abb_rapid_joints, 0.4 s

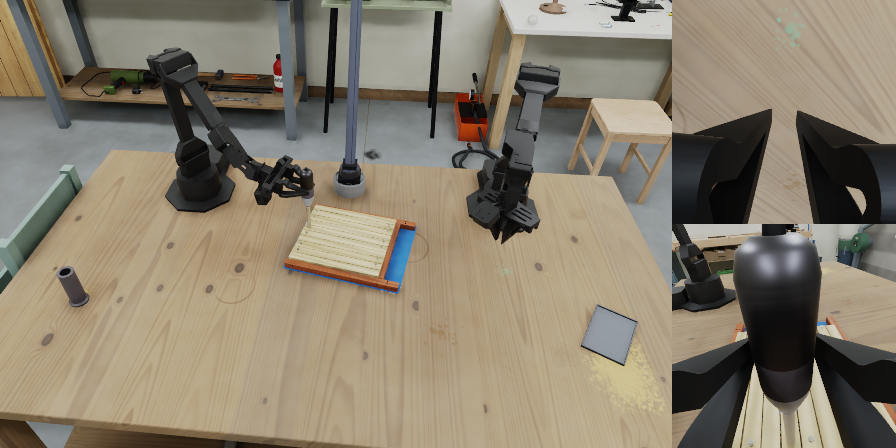R joints 56 -9 146 147 37 22, 228 -97 168, 24 94 -24, 97 -24 0, 36. L joints 15 -8 113 0 74 148, 359 392 151, 2 0 -100, 72 69 1, 17. Camera 1300 84 1005, -74 -7 -66, -10 100 0
T_ROB_R: MoveAbsJ [56.5,-9.3,145.9,147.1,36.8,22.4], vmax, fine, tool0;
T_ROB_R: g_MoveTo 36.1;
T_ROB_L: MoveAbsJ [14.7,-8.2,113.4,-0.2,73.9,148.2], vmax, fine, tool0;
T_ROB_L: g_MoveTo 16.6;

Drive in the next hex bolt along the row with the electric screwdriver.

T_ROB_R: MoveAbsJ [56.3,-11.2,145.5,145.7,35.3,24.7], vmax, fine, tool0;
T_ROB_R: g_MoveTo 31.8;
T_ROB_L: g_MoveTo 16.5;
